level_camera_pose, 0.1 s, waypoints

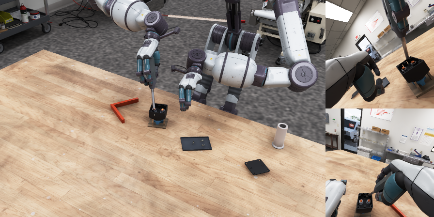R -28 750 1315, 13 91 -40, -54 -27 -80, 24, tips 17 33 153, 34 78 154, 8 77 154. L 109 856 1252, -6 83 -56, 18 56 81, 2, tips 24 -42 133, 27 -74 136, 9 -54 92. Base. Camera 1699, 1 56 83, 100 -3 0
R493688579513591460446473420024t500500500i500500500m500500500 L527714563494583444518556581002t500500500i500500500m500500500 B500500500

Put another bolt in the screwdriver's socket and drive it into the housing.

R493687579513591460446473420009t505533489i497485495m500486494
